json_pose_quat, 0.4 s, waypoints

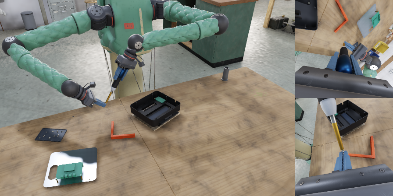R 617 -381 144, 1 72 -70, 100 -1 1, 2. L 616 -277 290, 0 -53 -85, 34 -80 50, 34. Camera 1693 -548 913, -76 31 -57, 39 92 -2
{"right": {"position": [0.617, -0.381, 0.144], "rotation": [0.272, -0.652, -0.650, -0.278], "gripper": 0.002}, "left": {"position": [0.616, -0.277, 0.290], "rotation": [0.272, 0.947, 0.165, -0.047], "gripper": 0.034}}

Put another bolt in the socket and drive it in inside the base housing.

{"right": {"position": [0.616, -0.381, 0.147], "gripper": 0.000}, "left": {"position": [0.616, -0.277, 0.291], "gripper": 0.000}}
